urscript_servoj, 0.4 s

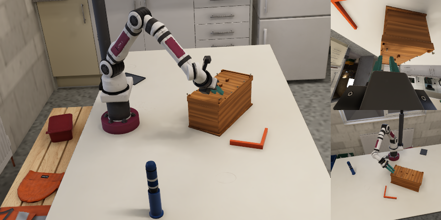R joints 36 34 97 31 79 30, 434 -96 196, 38 63 -68, -87 49 -3, 20. Camera 363 -1603 975, -8 87 -49, 100 5 -8
servoj([0.6279, 0.5928, 1.6981, 0.5349, 1.3741, 0.5230])
rq_move(191)

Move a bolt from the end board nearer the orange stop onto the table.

servoj([0.6224, 0.6266, 1.7039, 0.5562, 1.3585, 0.5258])
